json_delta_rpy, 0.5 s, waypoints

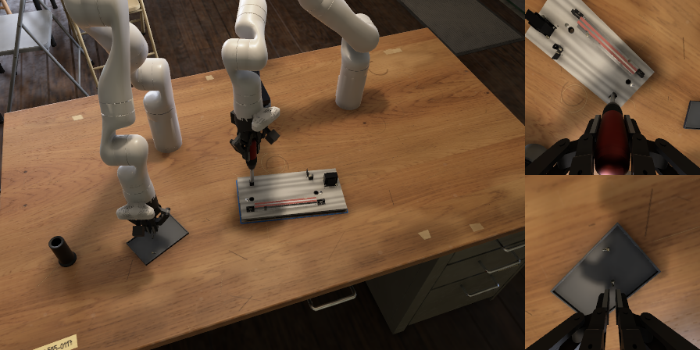R 402 -437 45, 1 0 -100, -31 -95 0, 8. L 325 -119 170, 5 1 -100, 50 -86 1, 32. Camera 1155 -357 1109, -60 20 -77, 31 95 0

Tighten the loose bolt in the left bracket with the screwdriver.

{"right": {"grip": 0.11}, "left": {"position": {"x": 1.9, "y": 0.7, "z": 5.6}, "rotation": {"roll": 0.0, "pitch": 1.5, "yaw": 0.0}, "grip": 0.00}}
